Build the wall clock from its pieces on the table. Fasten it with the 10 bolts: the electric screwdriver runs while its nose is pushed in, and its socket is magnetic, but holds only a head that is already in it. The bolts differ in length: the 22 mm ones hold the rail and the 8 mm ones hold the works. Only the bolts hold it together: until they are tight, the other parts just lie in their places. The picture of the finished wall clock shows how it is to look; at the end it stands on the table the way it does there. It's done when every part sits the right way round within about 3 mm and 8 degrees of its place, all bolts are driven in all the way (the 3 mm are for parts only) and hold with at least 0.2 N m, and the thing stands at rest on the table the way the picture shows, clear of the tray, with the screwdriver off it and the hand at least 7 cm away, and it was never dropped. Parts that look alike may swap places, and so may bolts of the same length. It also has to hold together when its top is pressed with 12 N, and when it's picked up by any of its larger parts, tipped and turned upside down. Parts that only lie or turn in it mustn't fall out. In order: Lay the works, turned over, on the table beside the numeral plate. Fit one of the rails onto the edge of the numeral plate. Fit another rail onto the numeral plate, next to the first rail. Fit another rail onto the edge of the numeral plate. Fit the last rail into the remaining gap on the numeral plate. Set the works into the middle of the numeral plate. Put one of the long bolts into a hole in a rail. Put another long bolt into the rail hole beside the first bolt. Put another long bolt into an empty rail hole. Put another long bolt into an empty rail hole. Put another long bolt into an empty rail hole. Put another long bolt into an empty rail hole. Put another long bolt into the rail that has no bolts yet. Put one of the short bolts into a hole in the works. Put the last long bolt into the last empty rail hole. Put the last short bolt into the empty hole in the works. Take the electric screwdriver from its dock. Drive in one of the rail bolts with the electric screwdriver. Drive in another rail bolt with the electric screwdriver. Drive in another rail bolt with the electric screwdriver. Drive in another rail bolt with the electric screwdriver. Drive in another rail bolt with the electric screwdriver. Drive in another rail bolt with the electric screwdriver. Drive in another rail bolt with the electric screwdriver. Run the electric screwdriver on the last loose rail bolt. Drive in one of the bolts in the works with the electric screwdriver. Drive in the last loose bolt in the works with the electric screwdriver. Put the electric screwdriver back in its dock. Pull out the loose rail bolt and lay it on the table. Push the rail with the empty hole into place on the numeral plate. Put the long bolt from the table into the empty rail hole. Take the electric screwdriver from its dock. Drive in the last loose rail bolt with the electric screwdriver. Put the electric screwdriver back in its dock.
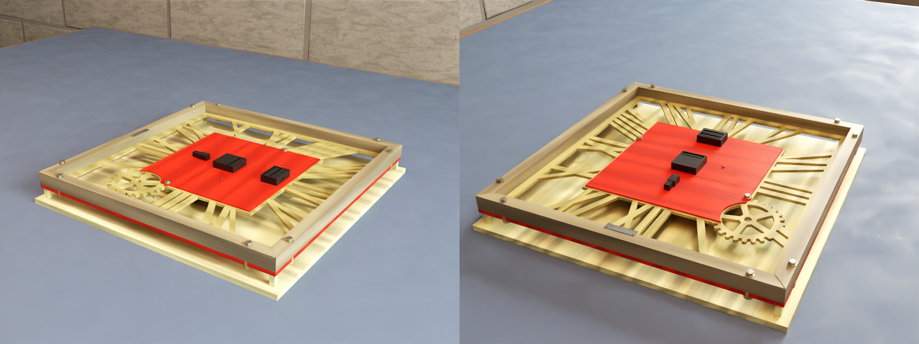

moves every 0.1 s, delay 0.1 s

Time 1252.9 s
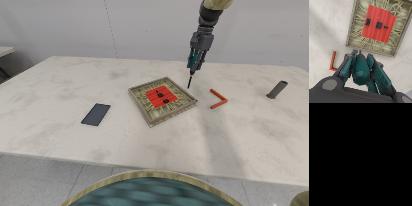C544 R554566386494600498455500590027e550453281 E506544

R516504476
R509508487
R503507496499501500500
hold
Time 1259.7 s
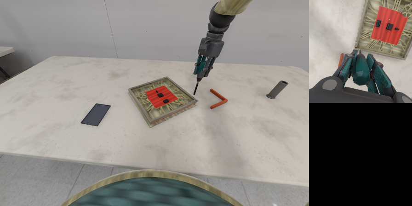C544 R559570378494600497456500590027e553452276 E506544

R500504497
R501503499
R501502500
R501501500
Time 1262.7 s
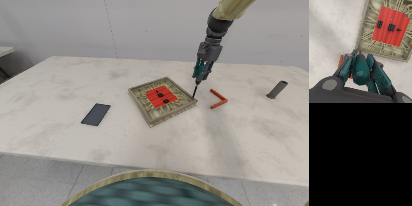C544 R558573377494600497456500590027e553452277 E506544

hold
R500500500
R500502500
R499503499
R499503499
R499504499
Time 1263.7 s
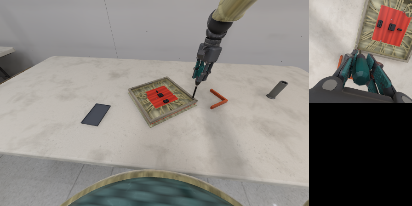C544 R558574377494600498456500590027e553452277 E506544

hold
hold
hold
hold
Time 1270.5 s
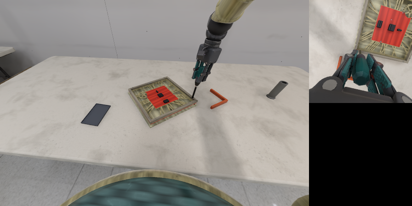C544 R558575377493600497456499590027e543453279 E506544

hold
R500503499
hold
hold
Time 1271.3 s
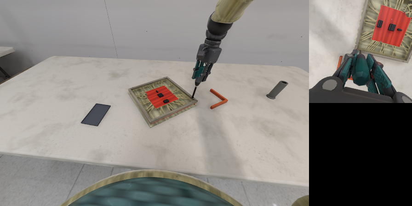C544 R558575377494600498456499590027e543453279 E506544

R500504499
hold
hold
hold
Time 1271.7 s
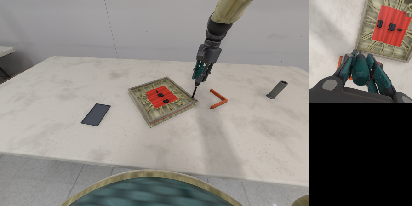C544 R558575377494600498456499590027e542453279 E506544

R500504500
hold
hold
R500504499
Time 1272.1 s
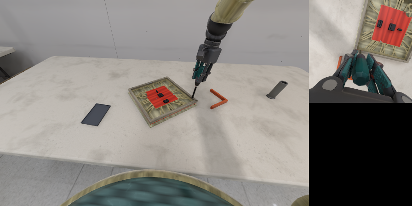C544 R558575377494600498456499590027e542453279 E506544

hold
hold
hold
hold
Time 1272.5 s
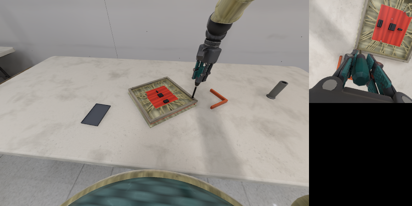C544 R558575377494600498456499590027e542453279 E506544

hold
R500504498
hold
hold
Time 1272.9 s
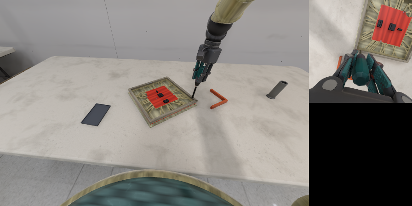C544 R558575377494600497456500590027e542453279 E506544

hold
hold
hold
hold
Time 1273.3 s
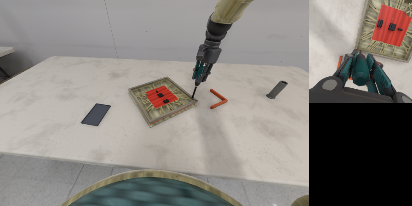C544 R558575377494600498456499590027e542453279 E506544

hold
hold
hold
hold
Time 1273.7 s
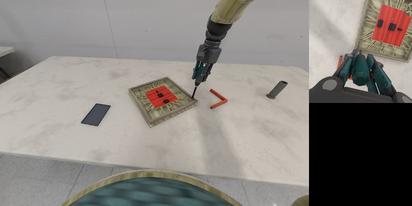C544 R558575377494600498456500590027e542453279 E506544

hold
R499505499
hold
R500504499
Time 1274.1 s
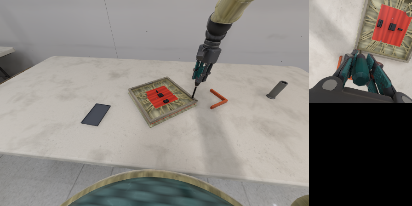C544 R558575377494600498456500590027e542453279 E506544

hold
hold
hold
hold
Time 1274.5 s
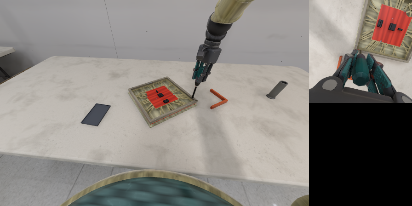C544 R558575377494600498456499590027e542453279 E506544

hold
Re494502503
hold
hold
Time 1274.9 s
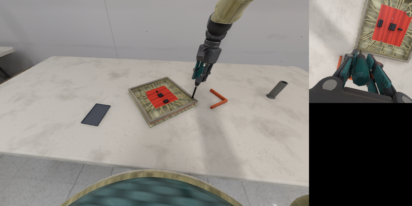C544 R558575377494600498456499590027e541453279 E506544

hold
hold
hold
hold
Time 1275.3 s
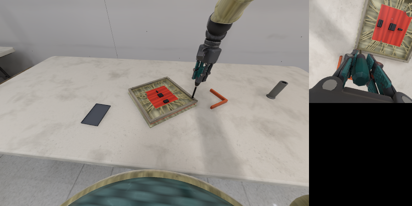C544 R558575377494600498456499590027e541453279 E506544

hold
hold
hold
hold
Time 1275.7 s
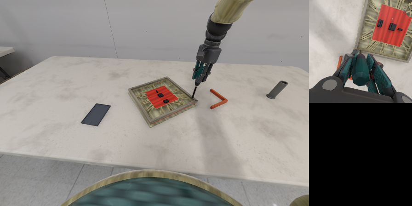C544 R558575377494600498456499590027e541453279 E506544

hold
hold
hold
hold
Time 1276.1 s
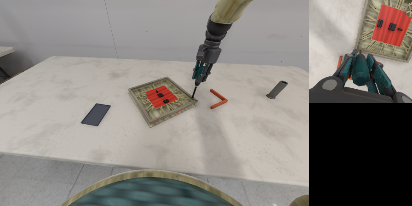C544 R558575377494600498456499590027e541453279 E506544

hold
hold
hold
hold
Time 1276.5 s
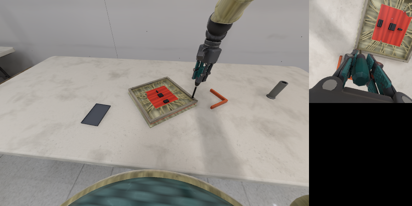C544 R558575377494600498456499590027e541453279 E506544

hold
hold
hold
hold
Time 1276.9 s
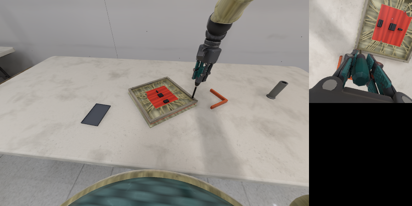C544 R558575377494600498456499590027e541453279 E506544

hold
hold
hold
hold
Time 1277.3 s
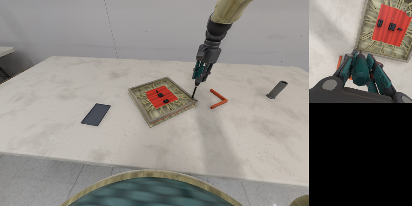C544 R558575377494600498456499590027e541453279 E506544

hold
hold
hold
hold
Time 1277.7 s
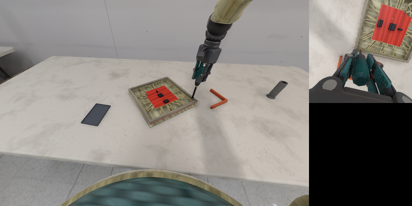C544 R558575377494600498456500590027e541453279 E506544

hold
hold
hold
hold
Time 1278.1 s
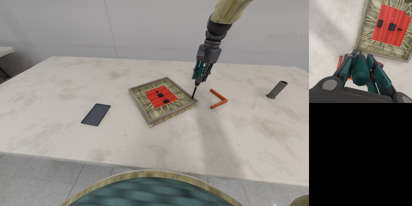C544 R558575377494600498456500590027e541453279 E506544

hold
hold
hold
hold
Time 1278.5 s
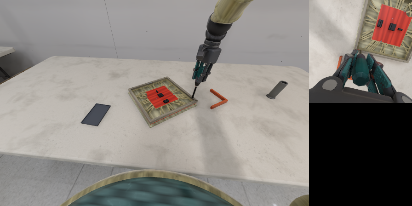C544 R558575377494600498456500590027e541453279 E506544

R500502499
R500499499
R499497500
hold
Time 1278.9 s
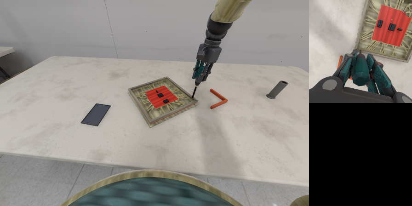C544 R558574377494600498456500590027e540453278 E506544

hold
R500500499
hold
hold
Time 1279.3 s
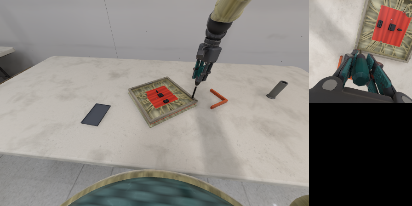C544 R558574377494600497456500590027e540453279 E506544

hold
hold
hold
R500502500
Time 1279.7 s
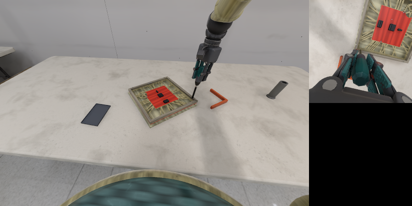C544 R558574377494600497456500590027e540453279 E506544

R500503500
hold
R500503500
hold
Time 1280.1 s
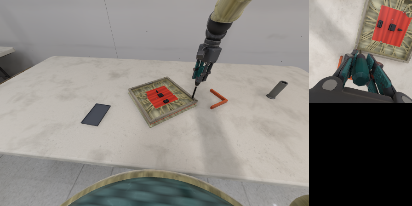C544 R558575377494600497456500590027e541453279 E506544

R500503500
R499503500
hold
R500503500
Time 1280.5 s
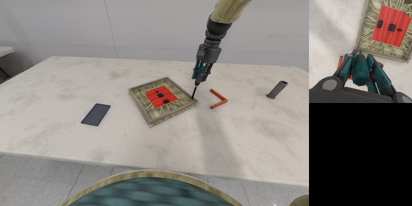C544 R558575377494600497456500590027e540453279 E506544

hold
hold
hold
hold
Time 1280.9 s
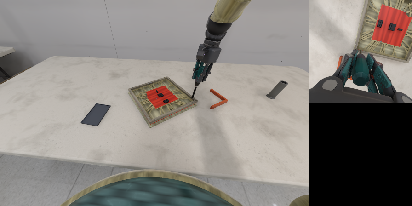C544 R558575377494600497456500590027e540453279 E506544

hold
hold
hold
hold
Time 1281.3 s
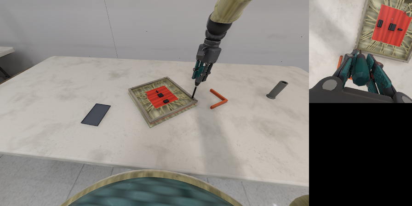C544 R558575377494600498456499590027e541453279 E506544

hold
hold
hold
hold
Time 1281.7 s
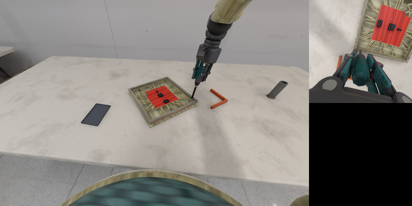C544 R558575377494600498456499590027e541453279 E506544

hold
hold
hold
hold
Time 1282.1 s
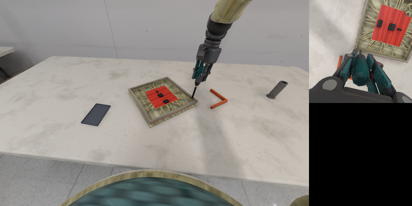C544 R558575377494600498456499590027e540453279 E506544

hold
R500501499
R499498500
R499497500
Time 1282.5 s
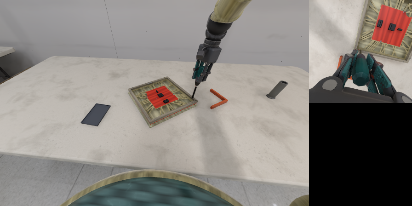C544 R558574377494600497456500590027e540453279 E506544

hold
R500499500
hold
hold
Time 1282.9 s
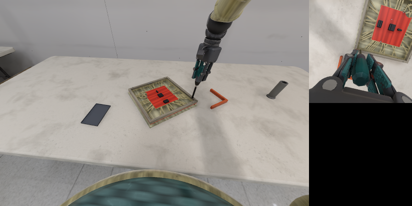C544 R557574377494600497456500590027e540453279 E506544

hold
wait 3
R500502500
R500504500
R499505499
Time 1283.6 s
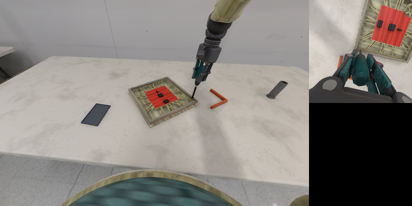C544 R558575377494600497456500590027e540453279 E506544

hold
hold
R500503500
hold
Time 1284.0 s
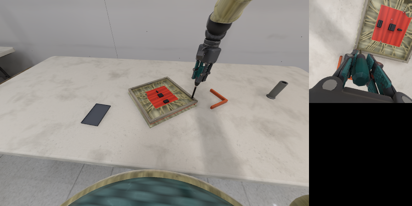C544 R557575377494600498456499590027e540453279 E506544

R500504499
hold
hold
hold
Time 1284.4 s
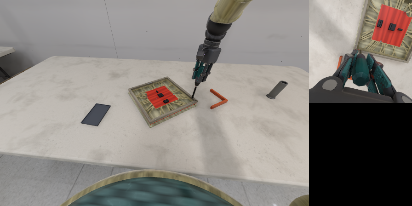C544 R558575377494600498456499590027e541453279 E506544

hold
hold
hold
hold
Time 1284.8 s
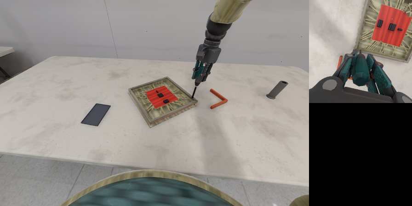C544 R558575377494600498456500590027e540453279 E506544

hold
hold
hold
hold
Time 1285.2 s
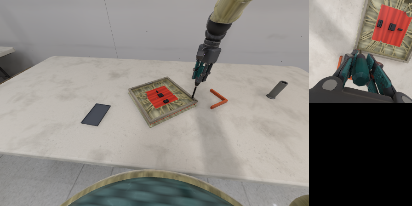C544 R558575377494600498456500590027e540453279 E506544

hold
hold
hold
hold
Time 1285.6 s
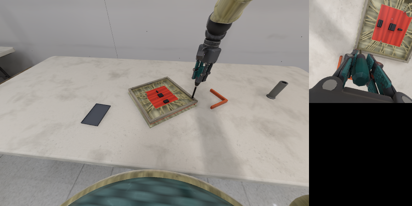C544 R558575377495600498456500590027e540453279 E506544

hold
hold
hold
hold
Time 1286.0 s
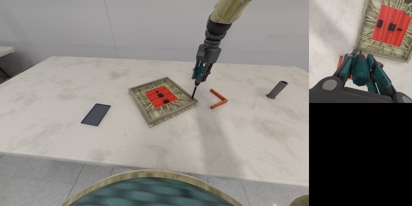C544 R558575377494600498456500590027e540453279 E506544

hold
hold
R499504500
hold
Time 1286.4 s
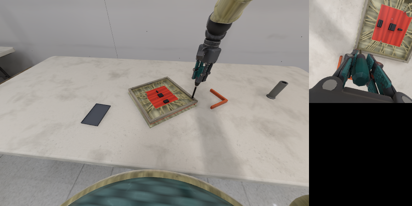C544 R557575377495600498456500590027e540453279 E506544

hold
R500504499
hold
hold
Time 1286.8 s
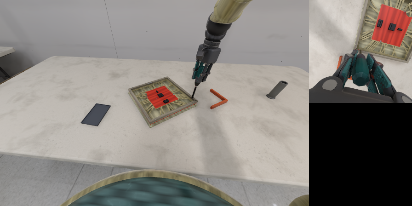C544 R558575377495600498456500590027e540453279 E506544

hold
hold
hold
hold
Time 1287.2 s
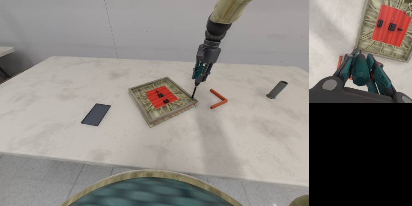C544 R558575377495600498456500590027e540453279 E506544

hold
hold
hold
hold
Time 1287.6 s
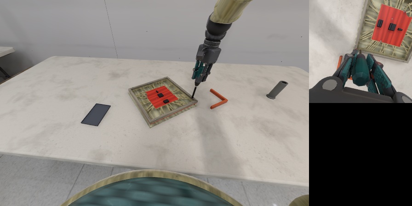C544 R558575377495600498456500590027e540453279 E506544

hold
hold
hold
hold
